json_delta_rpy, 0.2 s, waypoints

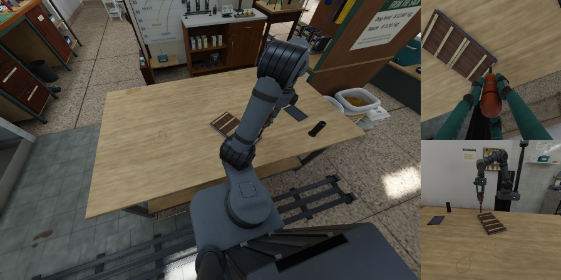R 405 -287 193, 0 0 -100, 32 -95 0, 33. Base. Camera 8 148 756, 54 -16 -83, -29 -96 0

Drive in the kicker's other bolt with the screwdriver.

{"arm": {"position": {"x": 0.1, "y": -0.2, "z": 0.9}, "rotation": {"roll": -0.1, "pitch": 0.0, "yaw": 0.0}, "grip": 0.00}, "base": {"forward": 0.0, "left": -0.2, "turn_left": 0.0}}
